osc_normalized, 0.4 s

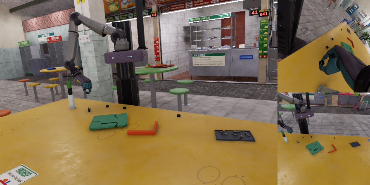R 162 -255 103, 0 0 -100, 22 98 0, 7, tips 16 31 124, 16 62 126, 7 44 67, -10 41 59, -21 41 54. Base. Camera 1673 361 421, -96 -15 -22, -13 99 -8

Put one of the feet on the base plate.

[0.500, 0.216, 0.025, 0.002, 0.002, -0.156, 1.00, 0.000, 0.000, 0.000, 0.000, 0.000, 0.000, 0.000, 0.000, 0.000, 0.000, 0.000, 0.000, 0.000, 0.000, 0.000, 0.000, 0.000, 0.000]
